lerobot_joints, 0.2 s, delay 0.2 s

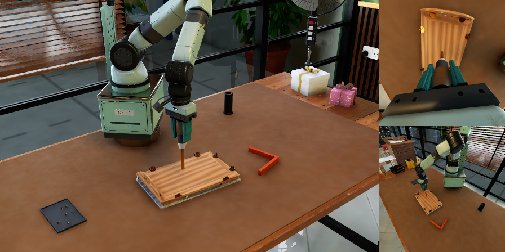R joints 1 48 -63 124 -119 -50 19, 252 -326 192, 0 1 -100, -84 54 0, 37. Camera 485 -1601 875, -14 88 -45, 99 15 -2
{"j1.pos": 1.2, "j2.pos": 48.2, "j3.pos": -63.5, "j4.pos": 124.0, "j5.pos": -118.8, "j6.pos": -50.1, "j7.pos": 18.8, "grip.pos": 40}

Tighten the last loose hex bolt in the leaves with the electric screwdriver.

{"j1.pos": -3.3, "j2.pos": 50.6, "j3.pos": -66.2, "j4.pos": 123.5, "j5.pos": -116.4, "j6.pos": -52.9, "j7.pos": 37.9, "grip.pos": 0}
